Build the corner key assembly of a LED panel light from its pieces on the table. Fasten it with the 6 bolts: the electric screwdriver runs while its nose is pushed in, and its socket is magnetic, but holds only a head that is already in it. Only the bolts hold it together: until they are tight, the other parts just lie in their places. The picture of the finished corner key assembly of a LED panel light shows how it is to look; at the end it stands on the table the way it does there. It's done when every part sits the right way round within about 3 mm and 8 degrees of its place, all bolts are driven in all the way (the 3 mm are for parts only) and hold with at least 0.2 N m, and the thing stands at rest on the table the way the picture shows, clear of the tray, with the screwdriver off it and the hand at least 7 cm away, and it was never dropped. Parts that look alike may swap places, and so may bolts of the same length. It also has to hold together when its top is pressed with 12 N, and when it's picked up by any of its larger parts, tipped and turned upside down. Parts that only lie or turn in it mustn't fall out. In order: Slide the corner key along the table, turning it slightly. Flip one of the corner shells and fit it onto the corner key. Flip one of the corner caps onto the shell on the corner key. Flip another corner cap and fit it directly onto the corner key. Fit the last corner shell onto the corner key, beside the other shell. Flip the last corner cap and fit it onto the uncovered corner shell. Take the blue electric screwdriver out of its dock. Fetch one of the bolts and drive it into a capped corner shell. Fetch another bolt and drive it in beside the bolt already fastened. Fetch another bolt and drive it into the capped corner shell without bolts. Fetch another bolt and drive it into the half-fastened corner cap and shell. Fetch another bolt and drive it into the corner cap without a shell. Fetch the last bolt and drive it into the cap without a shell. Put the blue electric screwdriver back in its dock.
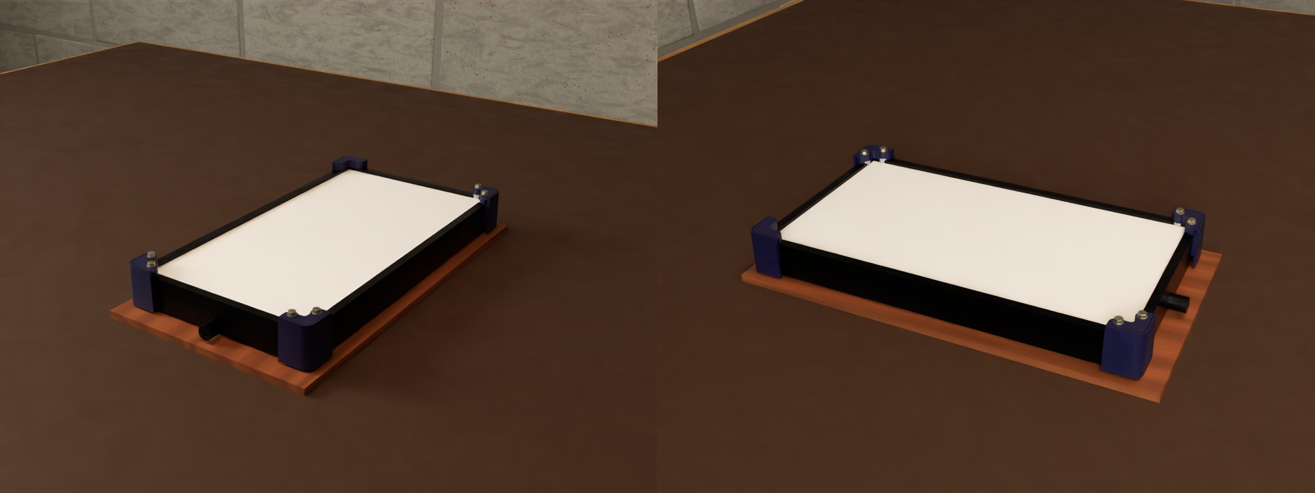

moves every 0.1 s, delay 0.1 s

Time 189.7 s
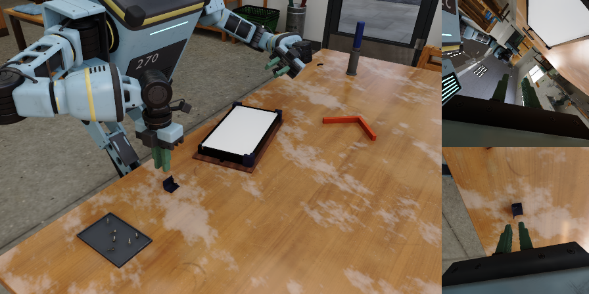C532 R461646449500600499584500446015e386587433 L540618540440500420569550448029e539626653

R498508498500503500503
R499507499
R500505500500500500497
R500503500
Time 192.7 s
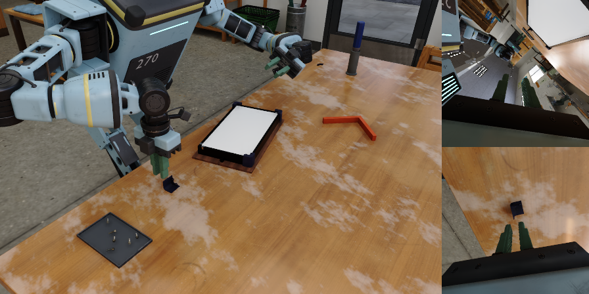C532 R460650448500600499581500441015e385588434 L540618540440500420569550448029e539626653

hold
R500502500
R501508501500499499500
R501513503499499499503
R501515502499500499500
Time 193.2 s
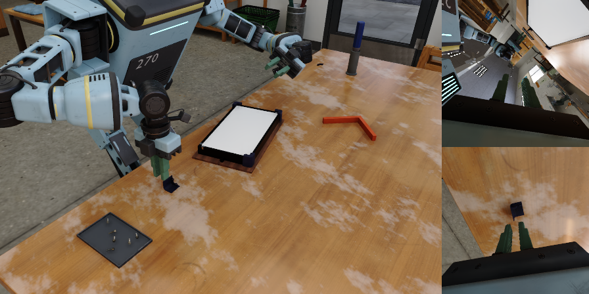C532 R460653448500600499582499442015e385589434 L540618540440500420569550448029e539626653

R500514501500500499497
R500511500
R500508500e502499500
R500506500
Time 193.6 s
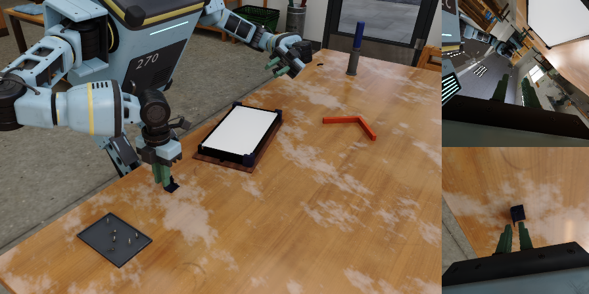C532 R461658449501600499582498442015e385591434 L540618540440500420569550448029e539626653

R500504500
R500503501
R500502500499500500503
hold
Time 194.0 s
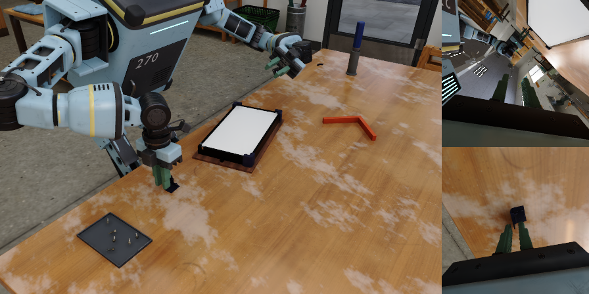C532 R461660449501600498582498442015e386591434 L540618540440500420569550448029e539626653

R500500500500500500497
hold
R500500500500500500497
hold
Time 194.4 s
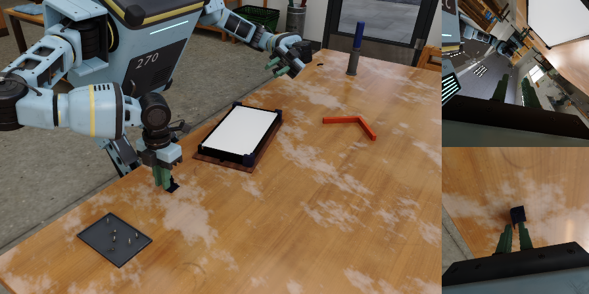C532 R461660449501600498582498442013e386591434 L540618540440500420569550448029e539626653

R500500500500500500497
hold
R500500500500500500497
hold
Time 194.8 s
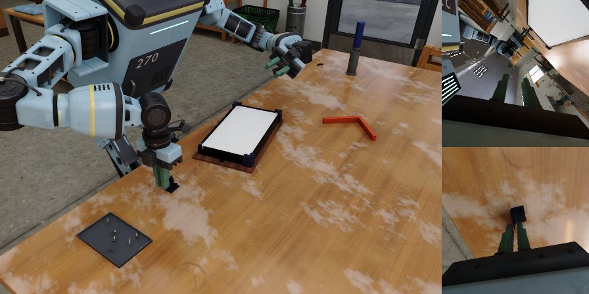C532 R461660449501600498582498442003e386591434 L540618540440500420569550448029e539626653

R500500500500500500497
hold
hold
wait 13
R500498500 L500500499501500500523
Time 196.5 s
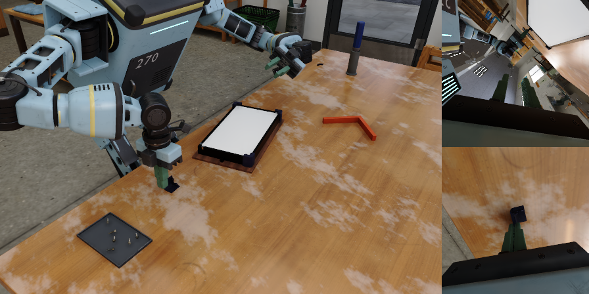C532 R461660449501600498582498442000e386591434 L540618540440500420569550448029e539626653

R500492500 L498499497503500500500
R501484501501500500500 L496498495505500500500
R504478505502500500500 L494497493508499499500
R508474510504500499500 L492496490511499499500
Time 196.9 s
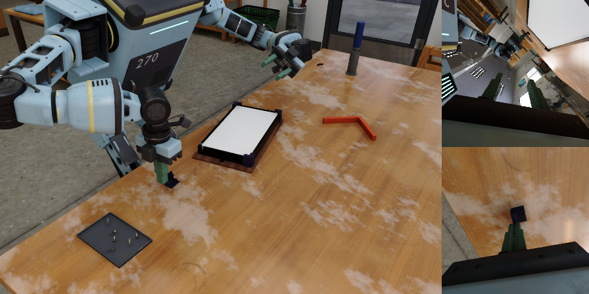C532 R461654450501600499582499442000e386589434 L538617538440507420570554452052e541623652

R516474520508499498500 L490495487514499499500
R525475529512499497500 L489495485516499499500
R530479535515498496500 L489495484517498499500
R532481538516498495500e526498498 L488494484518497499500
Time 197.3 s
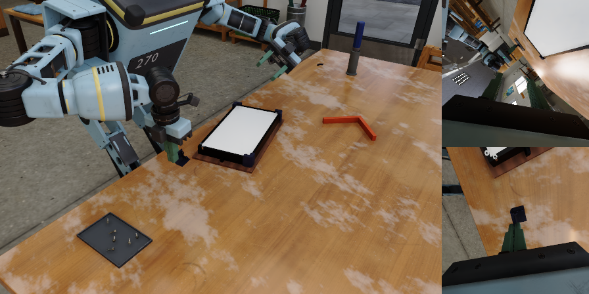C532 R469644459505599513582503443000e391588433 L534615532441523422571561465052e546618649

R532483540516498495500 L488493485518497499500
R533483541516498495500 L488493486517496498500
R533485541517499495500 L487495486517496498500
R533484541517499495500 L488494485518495498500
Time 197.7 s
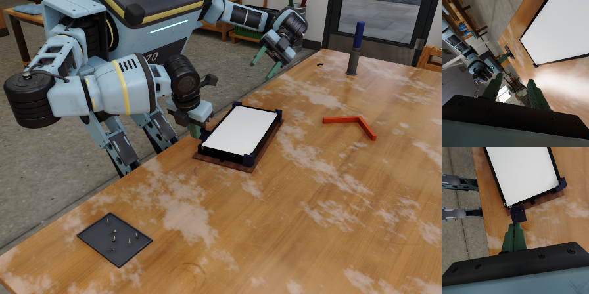C532 R484636477511592536585510448000e403588432 L528612526446544428574566485052e553609641

R533483540516498495500e529506503 L488495484518494498500
R533483538516498494500 L488496484516494498500e512479468
R529485534514499495500 L488498485514495498500
R524487527511500496500 L489500486511495498500
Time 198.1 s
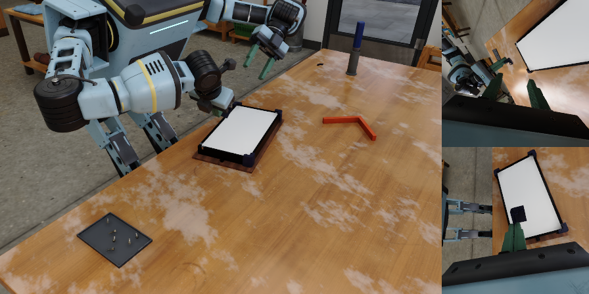C532 R499629494517580558587516453000e417592433 L523610519453563438576564508052e559601627

R518490520509500497500 L490504488508497499500
R512492515507499497500 L492506489505498499500
R509495511505499498500 L493506491
R506496507503500499500 L495505494
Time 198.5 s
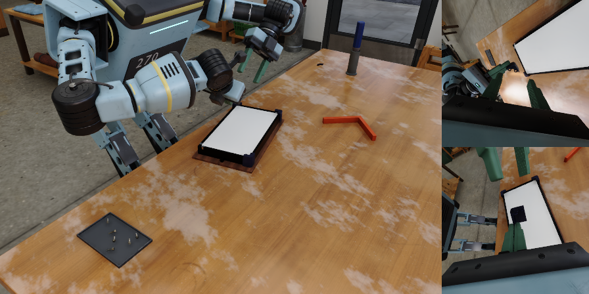C532 R506625502519571568588518456000e424595436 L518612513457570443577561519052e560597616

R504497505502500499500 L497505497
R503498504502500499500 L498504498
R503499503 L498503498
R502499502
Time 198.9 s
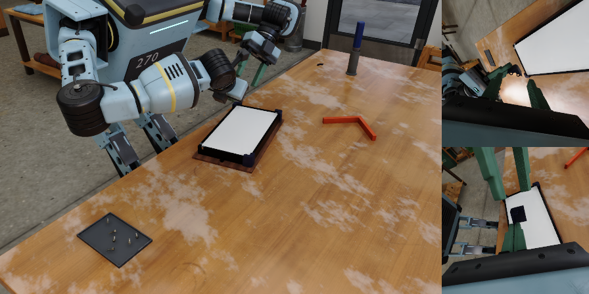C532 R508624505520569570588518457000e426596436 L517614512457570443577562519052e560598614

hold
L500500500
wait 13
L499501499
L497504496
L495507494501500500500
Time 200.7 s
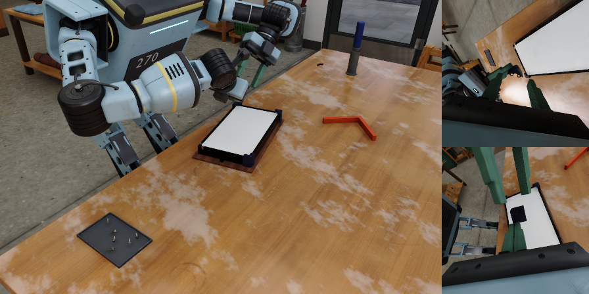C532 R508624505520569570588518457000e427596437 L517615511457570443577562519052e560599613

L496508495
L497507496
L498505497
L498503498
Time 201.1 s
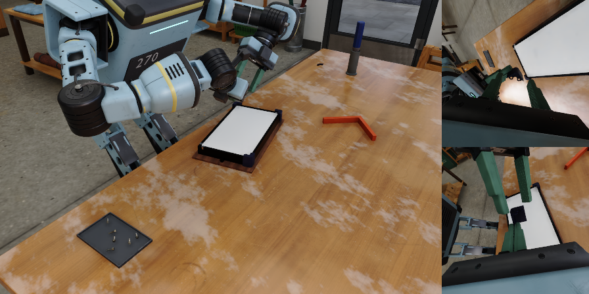C532 R508624505520569570588518457000e427596437 L515618509457571444577561519052e560600611

L499502498
L499501498
hold
L500500500
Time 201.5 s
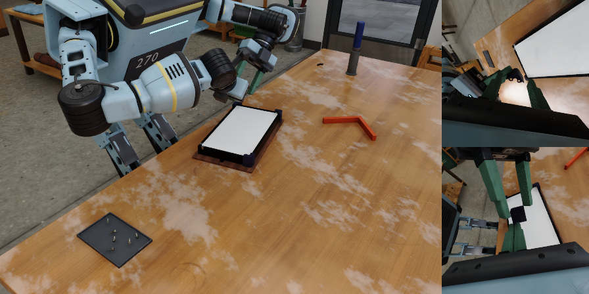C532 R508624505520569570588518457000e427596437 L514619508457571444577561519052e559601610

L500500500500500500497
hold
L500500500500500500497
hold
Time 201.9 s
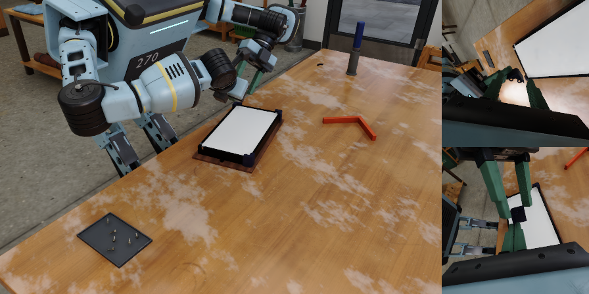C532 R508624505520569570588518457000e427596437 L514619508457571444577561519049e559601610

L500500500500500500497
hold
L500500500500500500497
hold
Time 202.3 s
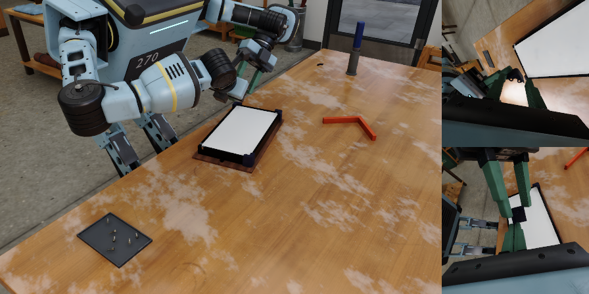C532 R508624505520569570588518457000e427596437 L514619508457571444577561519040e559601610

L500500500500500500497
hold
L500500500500500500497
hold
hold
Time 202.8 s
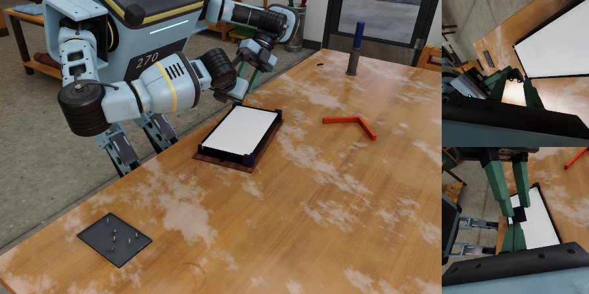C532 R508624505520569570588518457000e427596437 L514619508457571444577561519036e559601610

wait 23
R500500500500500500518
hold
hold
hold
R500499499
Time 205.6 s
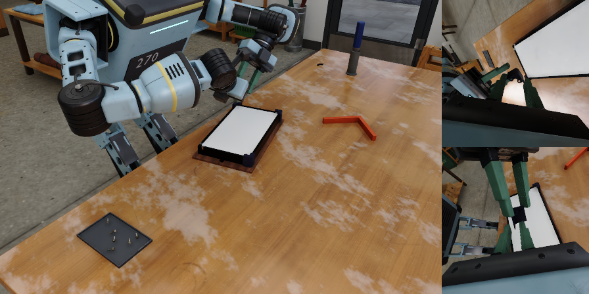C532 R508624505520569570588518457018e427596437 L514619508457571444577561519036e559601610

R499495495
R497490489
R496486483
R497482478 L501499501
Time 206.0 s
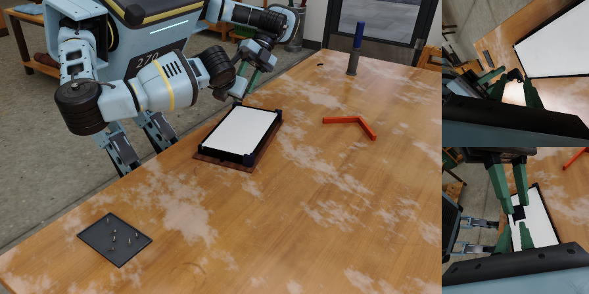C532 R507621502520569570588518457018e426595436 L514619508457571444577561519036e559601610

R498480472 L503495504501499500500
R499478467e492487496 L504492506502498501500
R501477463 L500495503505495502500
R502478463 L494500499508492502500
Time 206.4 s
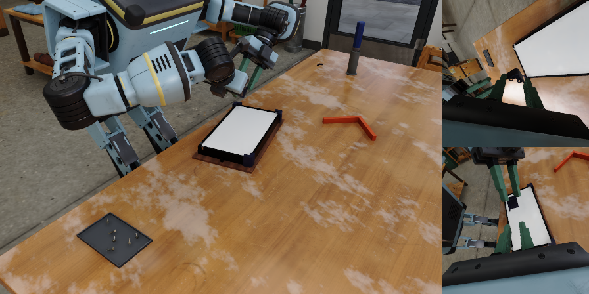C532 R506611488520569570588518457018e422591434 L516616510458572444575562523036e560599611

R502483469 L490505494511490503500
R502488477 L488508492512489503500e499490478
R502492484 L486510491513488503500
R501495491 L486510491513487503500
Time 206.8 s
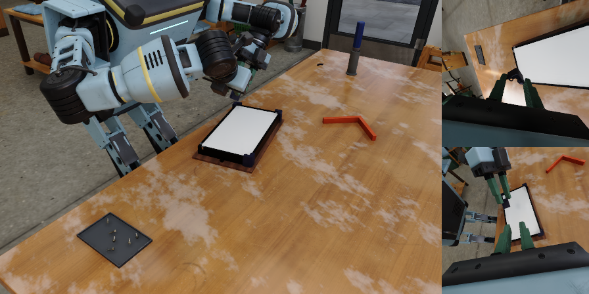C532 R507604475520569570588518457018e422587434 L510619507464580452566558547036e559595602

R500498496 L486510491512486503500
L486509491512485502500
L486510491512485501500
L486509490512486501500
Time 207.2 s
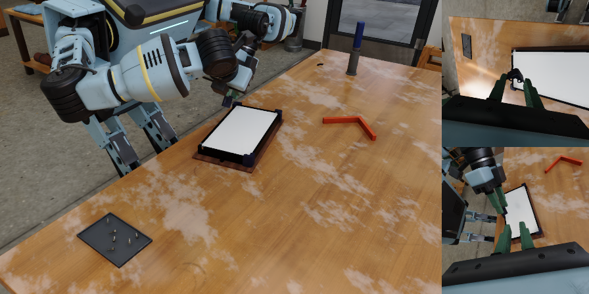C532 R507603474520569570588518457018e422586434 L505623503470586459553551568036e558593593

L487509491511485501500
L487509492511485501500
L486510492511485500500e489492474
L485510491510484500500
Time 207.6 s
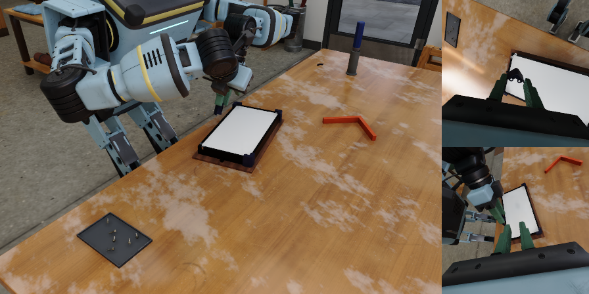C532 R507604474520569570588518457018e422586434 L499628499477592469535537586036e554591581

L486509491510484499500
L487509491510484499500
L486509491509484498500
L486510491509484498500
